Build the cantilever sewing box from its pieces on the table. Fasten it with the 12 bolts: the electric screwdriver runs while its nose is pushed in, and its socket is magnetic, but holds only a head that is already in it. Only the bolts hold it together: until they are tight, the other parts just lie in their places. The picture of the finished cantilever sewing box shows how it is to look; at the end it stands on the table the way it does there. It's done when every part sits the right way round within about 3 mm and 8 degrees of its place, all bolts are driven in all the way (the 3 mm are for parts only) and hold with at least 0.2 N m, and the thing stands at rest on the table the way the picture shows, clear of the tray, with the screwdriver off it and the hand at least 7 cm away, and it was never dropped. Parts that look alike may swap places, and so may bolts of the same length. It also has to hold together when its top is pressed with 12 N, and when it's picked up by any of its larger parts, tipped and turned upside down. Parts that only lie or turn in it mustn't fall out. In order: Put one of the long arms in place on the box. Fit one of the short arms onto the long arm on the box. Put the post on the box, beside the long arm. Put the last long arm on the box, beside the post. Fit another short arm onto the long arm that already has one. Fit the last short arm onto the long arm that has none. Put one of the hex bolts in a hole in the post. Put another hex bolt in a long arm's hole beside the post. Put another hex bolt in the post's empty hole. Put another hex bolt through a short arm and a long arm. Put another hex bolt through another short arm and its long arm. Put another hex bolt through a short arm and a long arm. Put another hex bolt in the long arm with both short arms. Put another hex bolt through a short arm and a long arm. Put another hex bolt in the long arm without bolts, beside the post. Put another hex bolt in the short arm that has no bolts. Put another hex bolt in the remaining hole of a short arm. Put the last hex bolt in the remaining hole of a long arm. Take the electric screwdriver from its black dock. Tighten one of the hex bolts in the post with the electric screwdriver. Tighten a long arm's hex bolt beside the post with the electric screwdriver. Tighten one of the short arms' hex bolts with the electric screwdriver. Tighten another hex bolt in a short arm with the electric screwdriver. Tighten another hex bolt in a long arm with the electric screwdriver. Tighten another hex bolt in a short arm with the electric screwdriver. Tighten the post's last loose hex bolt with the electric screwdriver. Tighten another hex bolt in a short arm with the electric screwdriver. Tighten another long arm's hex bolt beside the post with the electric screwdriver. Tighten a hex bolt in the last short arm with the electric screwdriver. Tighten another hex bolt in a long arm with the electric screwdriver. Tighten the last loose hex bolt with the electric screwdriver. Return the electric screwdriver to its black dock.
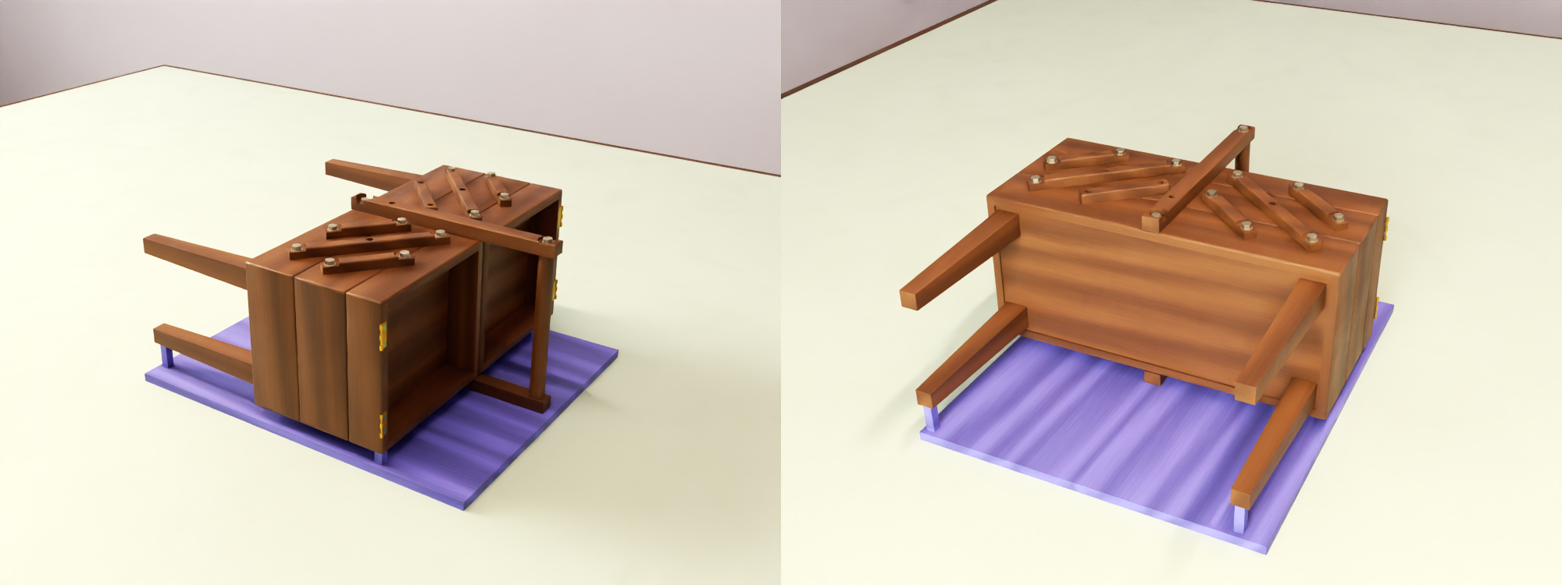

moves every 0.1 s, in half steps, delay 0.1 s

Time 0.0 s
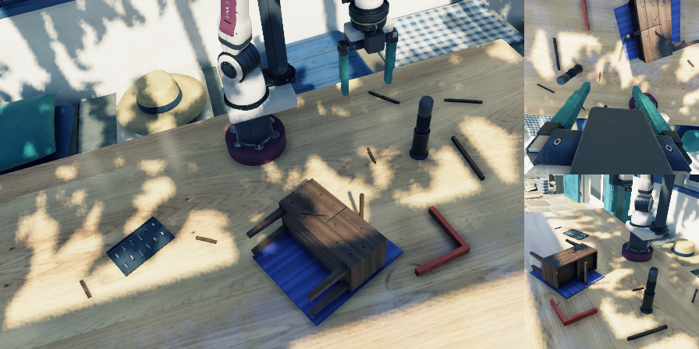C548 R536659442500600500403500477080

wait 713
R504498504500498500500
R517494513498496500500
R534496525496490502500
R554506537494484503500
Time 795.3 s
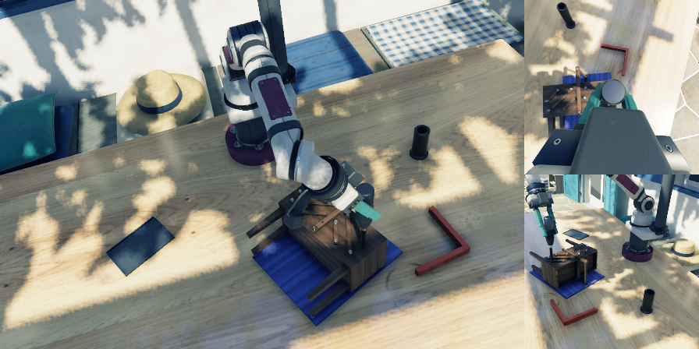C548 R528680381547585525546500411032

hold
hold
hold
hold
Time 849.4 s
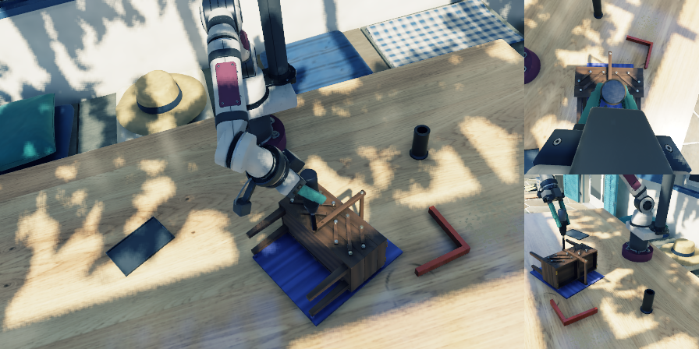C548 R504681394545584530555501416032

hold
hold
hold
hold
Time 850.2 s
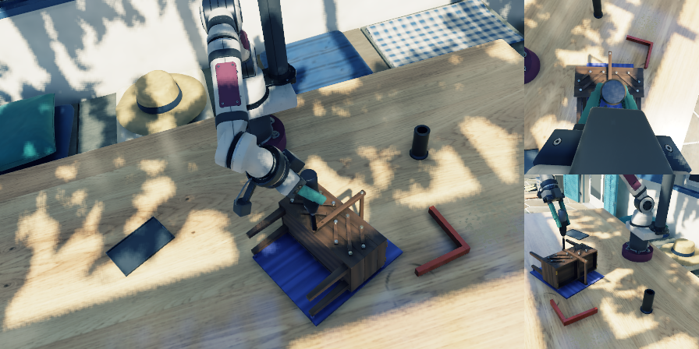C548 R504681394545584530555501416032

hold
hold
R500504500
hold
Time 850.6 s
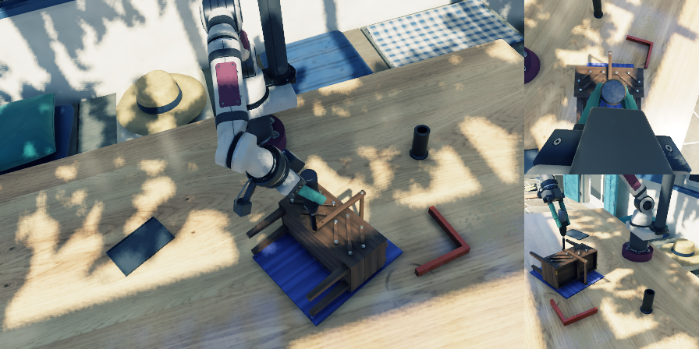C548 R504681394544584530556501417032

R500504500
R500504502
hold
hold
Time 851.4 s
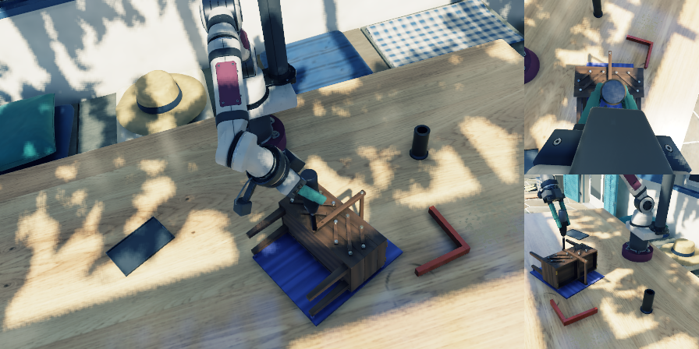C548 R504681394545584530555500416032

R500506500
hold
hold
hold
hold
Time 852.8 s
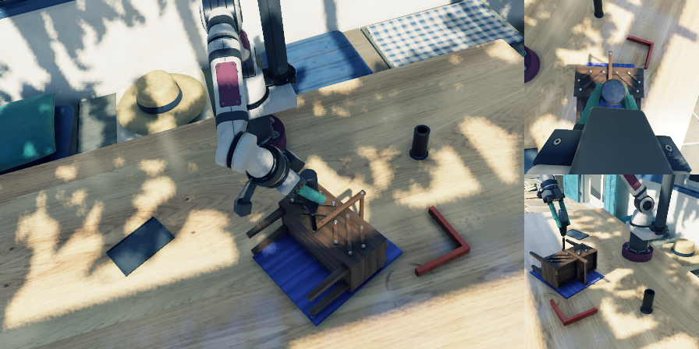C548 R504681394544584530557500418032

R500494502
R498492500
R498488500
R500490500
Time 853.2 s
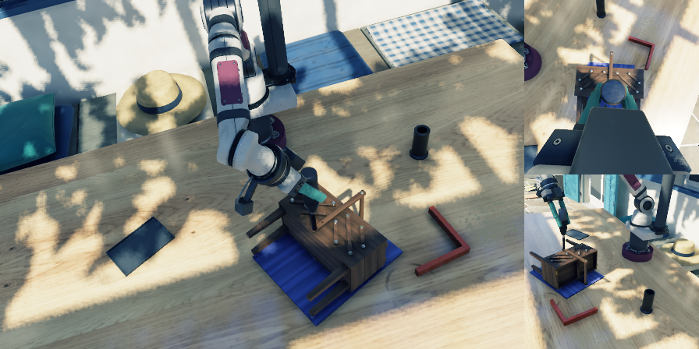C548 R504680394543585531558501419032

hold
R500498500
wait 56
R502494500
R510486501
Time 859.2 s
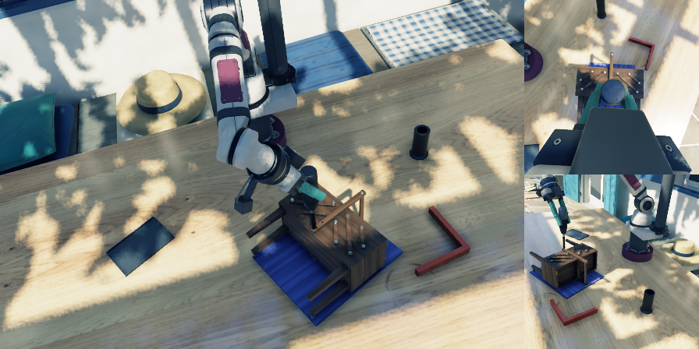C548 R504679394543585531558501419032

R524482504
R541484508
R547492510
R541498510
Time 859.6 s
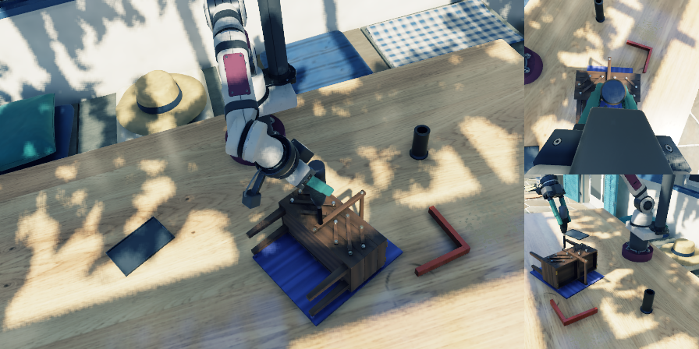C548 R509676395543585531558501419032

R527502508
R512508505
R504510502
hold
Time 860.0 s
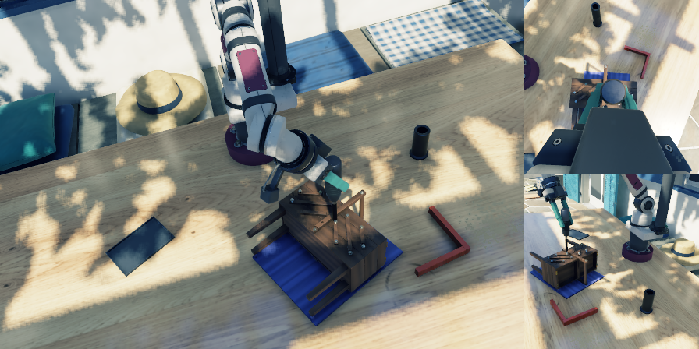C548 R515677397543585532558501419032

hold
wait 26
R500500500
R500502500
R500504500
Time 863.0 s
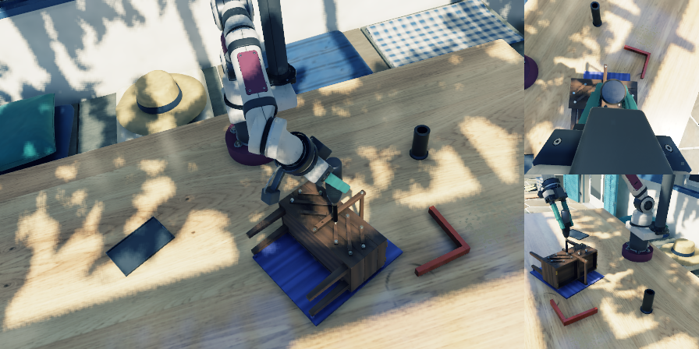C548 R515678397543585531558501419032

R500504500
R500504500
R498502500
R496500500
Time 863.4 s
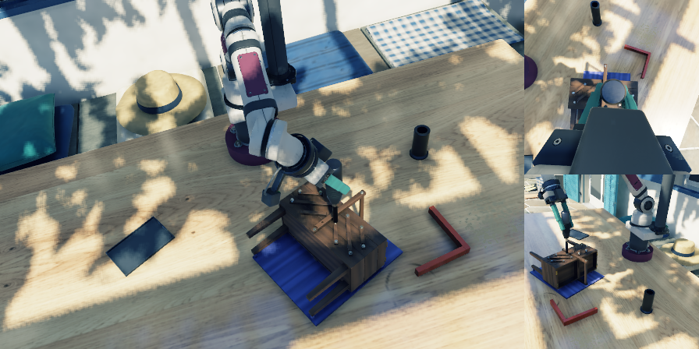C548 R515679397543585531558501419032

hold
R500500500
R500508500
R500512500
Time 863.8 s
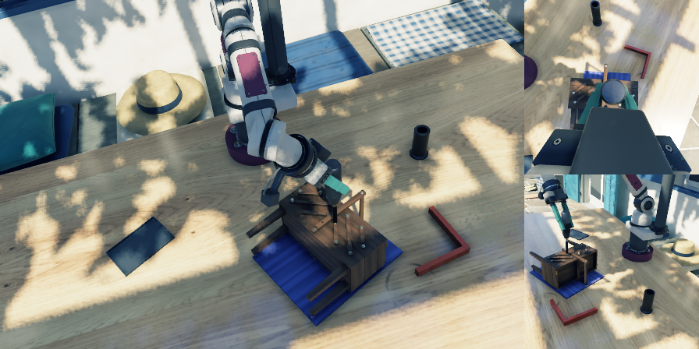C548 R515679397543585531558501419032

hold
hold
hold
hold
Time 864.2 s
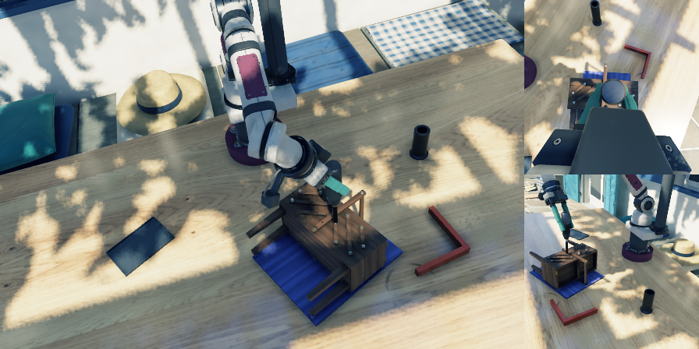C548 R515680397543584531558501419032

hold
hold
hold
R500506500
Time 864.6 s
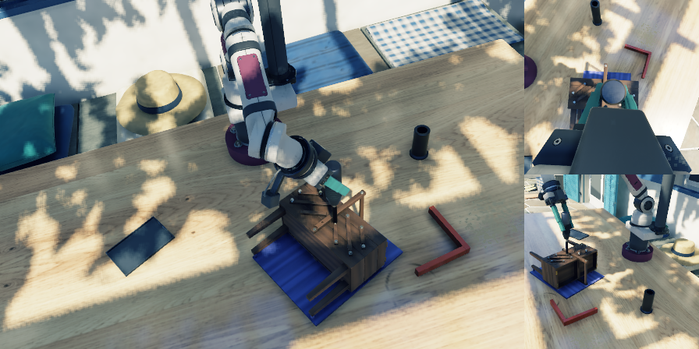C548 R515680397543585532558501419032

hold
hold
hold
hold
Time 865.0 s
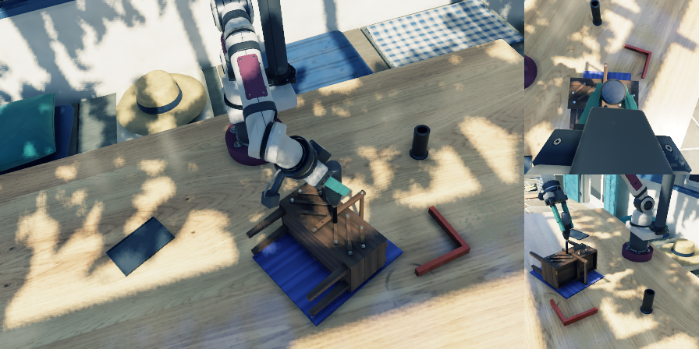C548 R515680397543585532558501419032

hold
hold
hold
hold
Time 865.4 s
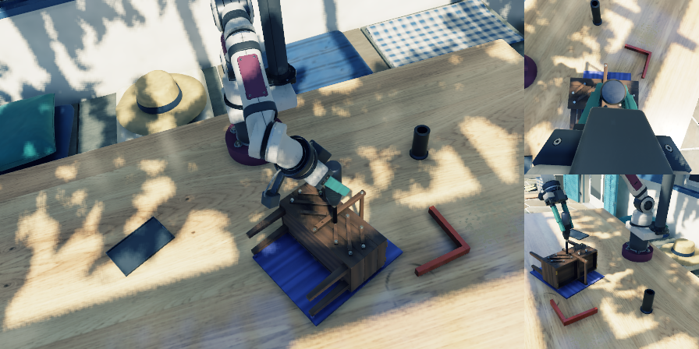C548 R515680397543585532558501419032

hold
hold
hold
hold
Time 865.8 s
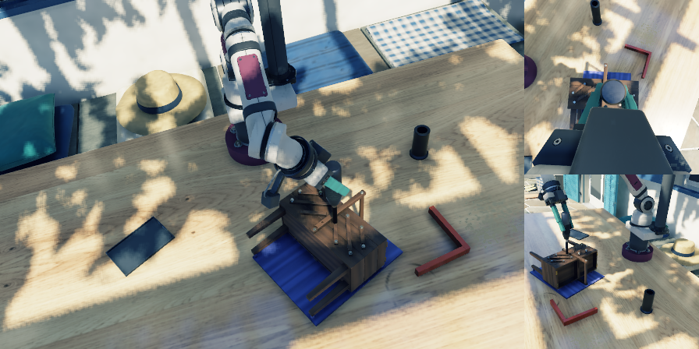C548 R515680397543585532558501419032

hold
hold
hold
hold
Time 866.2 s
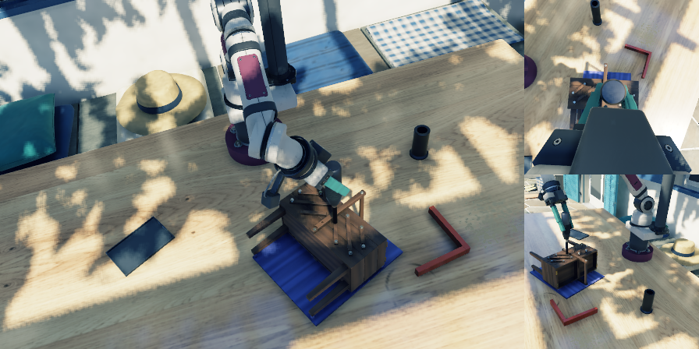C548 R515680397543585532558501419032

hold
hold
hold
hold
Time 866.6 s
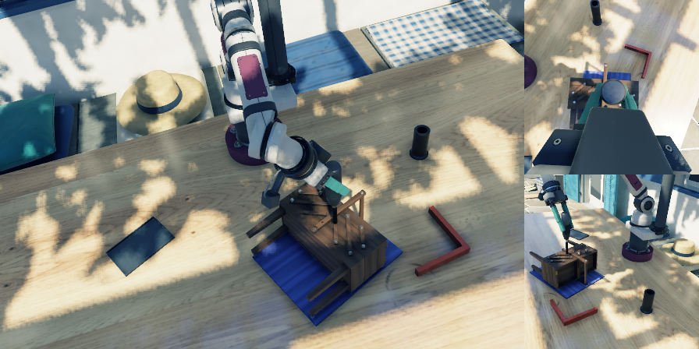C548 R515680397543585532558501419032

R500506500
hold
hold
hold
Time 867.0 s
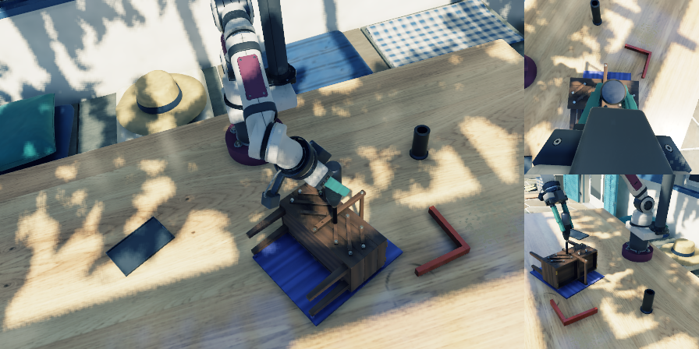C548 R515680397543585532558501419032

hold
hold
R500506500
hold
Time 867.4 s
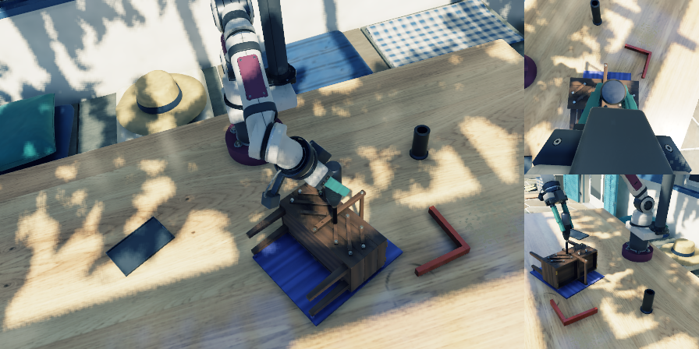C548 R515681397543585532558501419032

hold
hold
hold
hold
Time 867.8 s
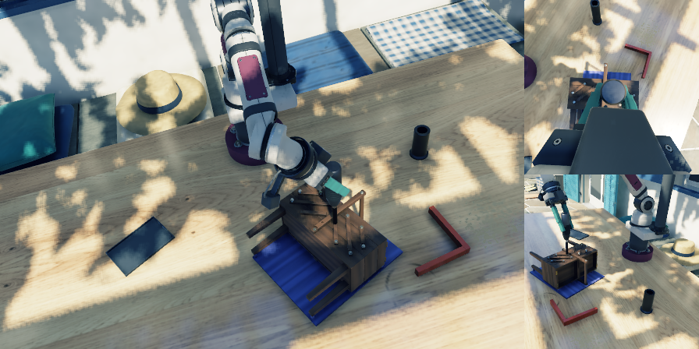C548 R515681397543585532558501418032

R500506500
hold
hold
hold
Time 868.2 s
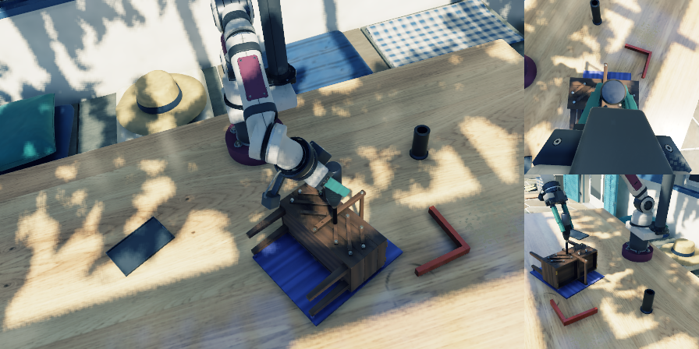C548 R515681397543585532558501418032

hold
hold
R498506500
hold
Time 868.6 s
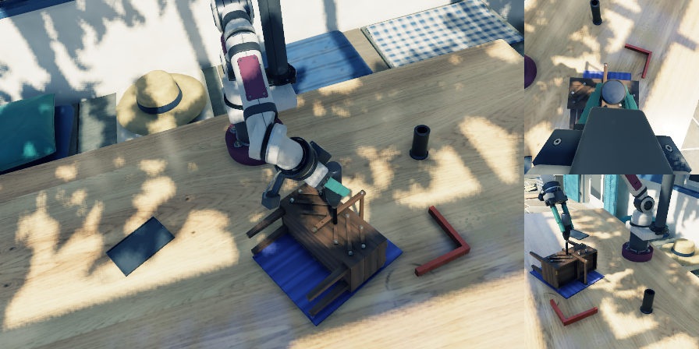C548 R515681397543585532558501419032

R500506500
hold
hold
hold
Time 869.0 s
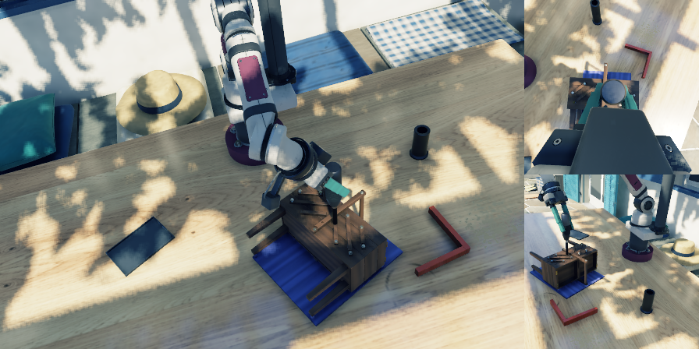C548 R515681397543585532558501419032

hold
R498506500
hold
hold
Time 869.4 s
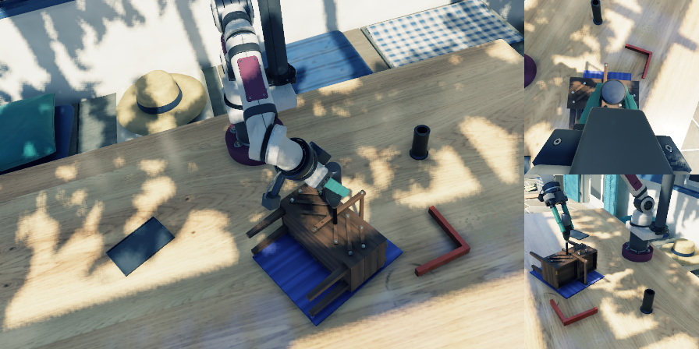C548 R515681397543584532559501419032

hold
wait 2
R500508500
hold
hold
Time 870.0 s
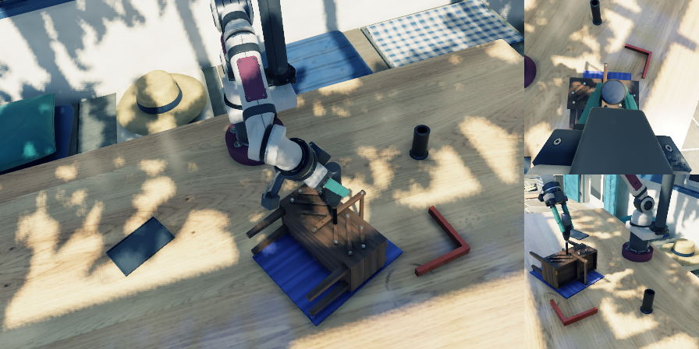C548 R515681397543584532558501419032

hold
hold
hold
hold
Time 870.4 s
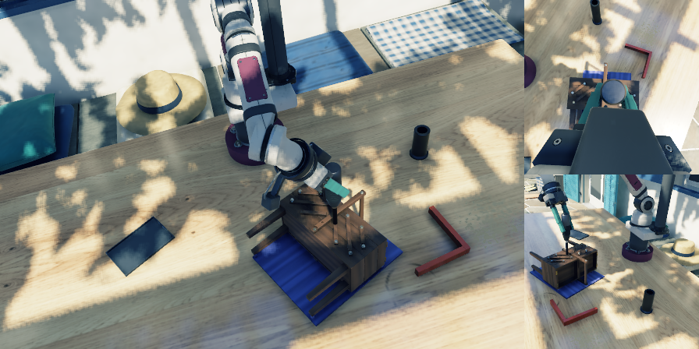C548 R515681397543584532558501419032

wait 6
R500504500498496500500
R498500500498494500500
R500498500500494500500
R500496500
R500492500
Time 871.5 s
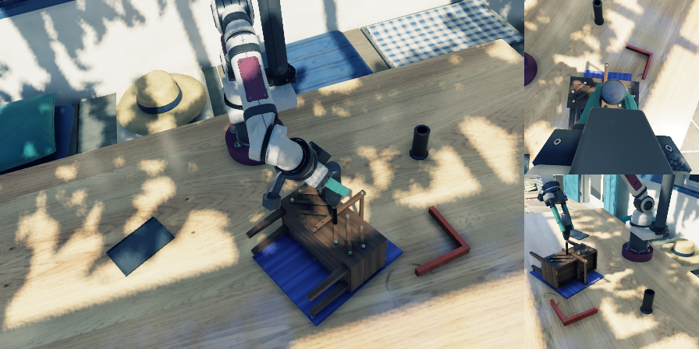C548 R515681397542584533561501421032

R500488500
hold
hold
hold
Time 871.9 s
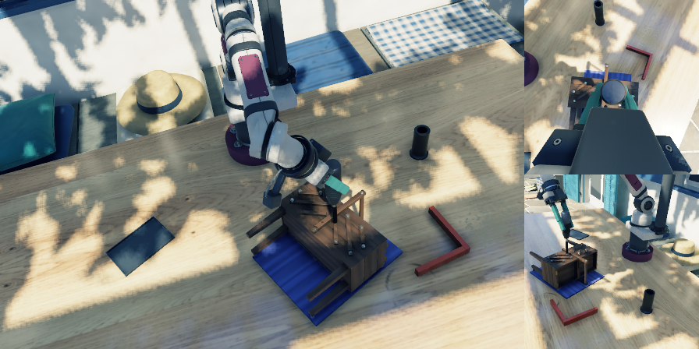C548 R515679397542585533561501421032

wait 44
R498492504
R499482514
R501482530
R502488546
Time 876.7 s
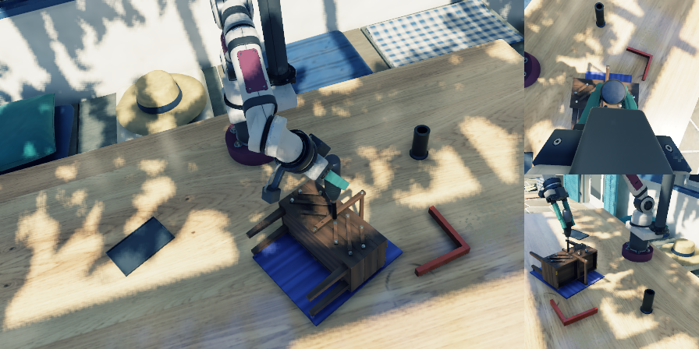C548 R515677400542585533561500420032

R502492550
R502496542
R500504528
R501510514
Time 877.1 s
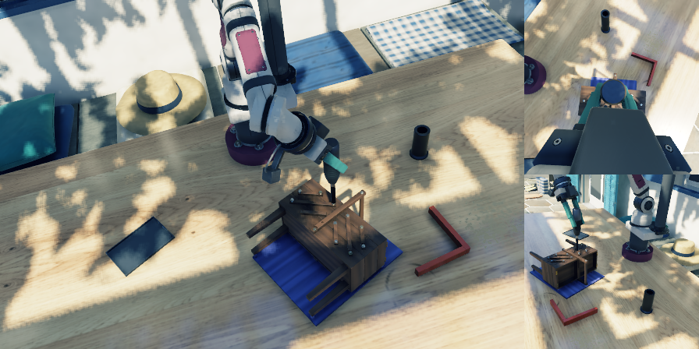C548 R515676408542585533561500421032

R500508504
hold
hold
R500500500
hold
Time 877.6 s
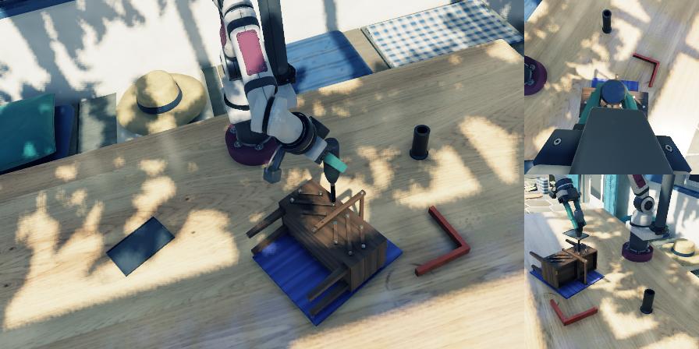C548 R515678409542585533561501421032

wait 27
R498500500
R498504500
R500506500
R500506500
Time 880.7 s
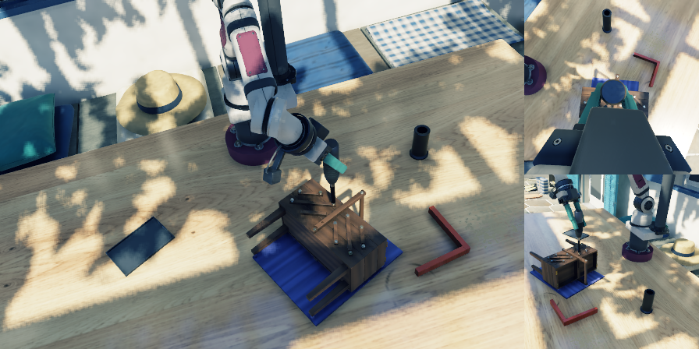C548 R515679409542585533561501421032

R500508500
R500514502
R500514502
hold
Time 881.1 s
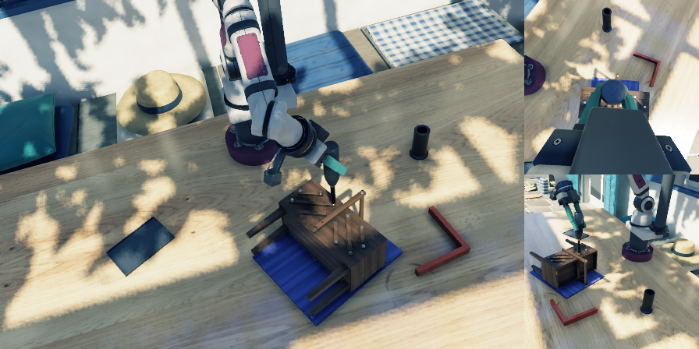C548 R515680409542585533561501421032

hold
hold
hold
hold
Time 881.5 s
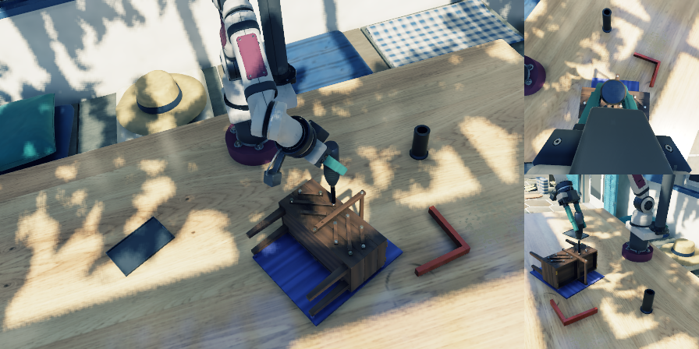C548 R515680409542584533561501421032

hold
hold
hold
hold
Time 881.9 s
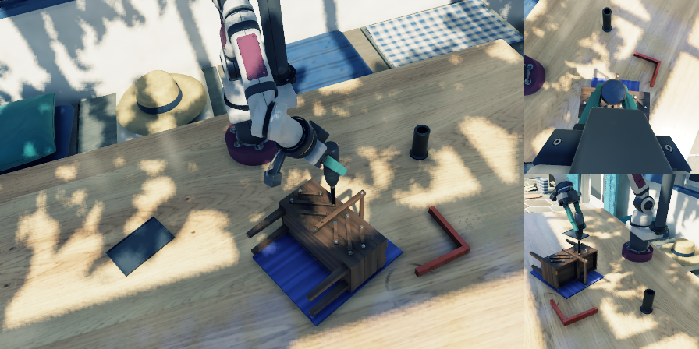C548 R515680409542584533561501421032

hold
hold
hold
hold
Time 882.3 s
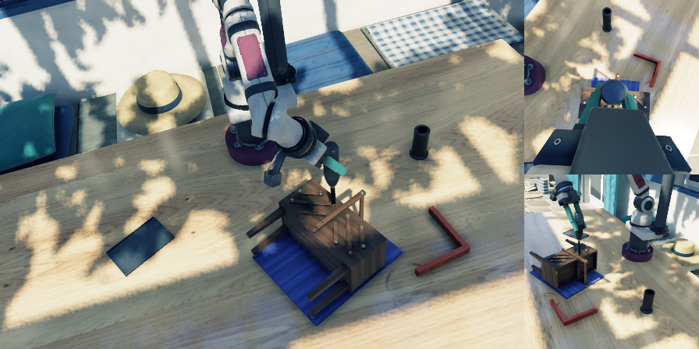C548 R515680409542584533561501421032

hold
hold
hold
hold
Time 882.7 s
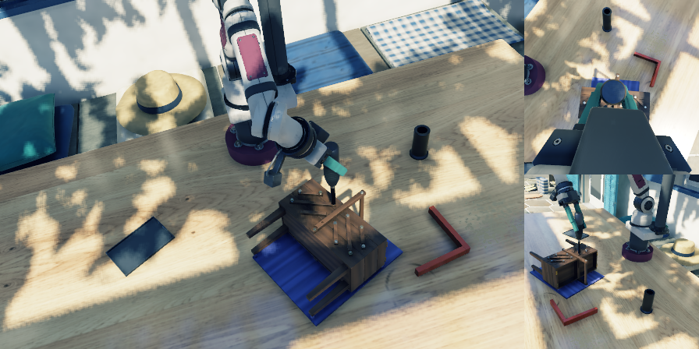C548 R515680409542584533561501421032

hold
hold
hold
hold
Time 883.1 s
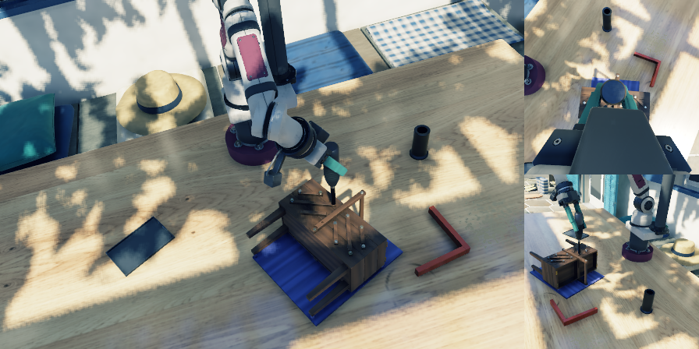C548 R515680409542584533561501421032

hold
R500506500
hold
hold
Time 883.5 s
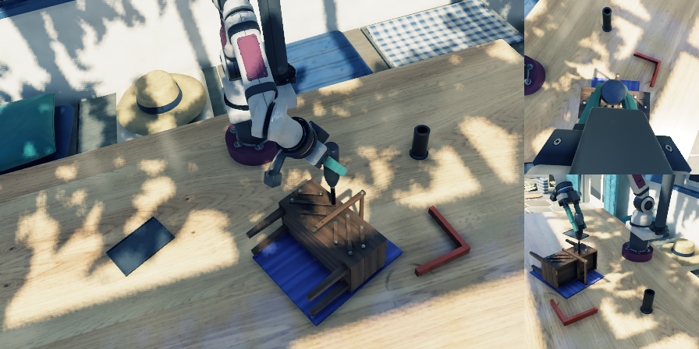C548 R515681409542584533561501421032

hold
hold
hold
hold
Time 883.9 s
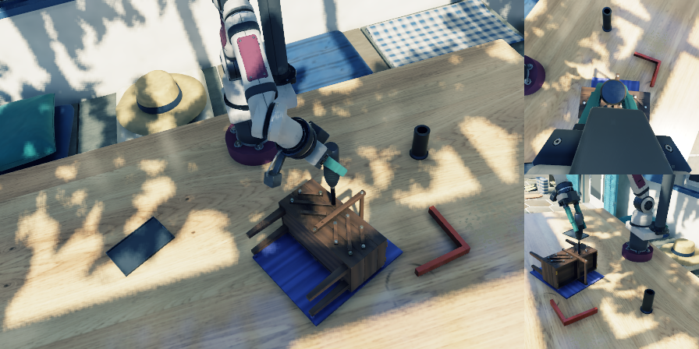C548 R515681409542584533561501421032

hold
hold
hold
hold
